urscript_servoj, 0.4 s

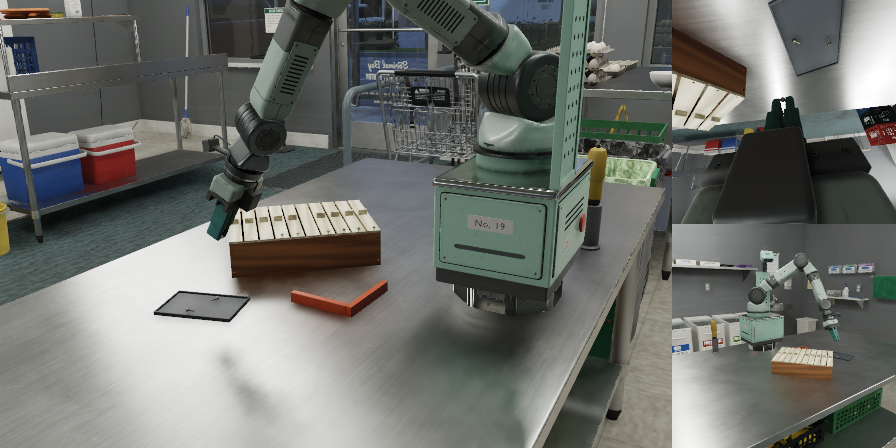R joints -56 49 -23 110 -18 0 -123, 467 261 131, 48 4 -87, -9 100 0, 6. Camera -332 1118 513, 51 -80 -31, -85 -53 -3
servoj([-0.9790, 0.8536, -0.4094, 1.9176, -0.3194, 0.0017, -2.1484])
rq_move(238)

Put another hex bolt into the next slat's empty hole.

servoj([-0.6249, 0.7969, -0.1360, 1.7705, -0.1124, 0.4551, -2.1577])
rq_move(255)
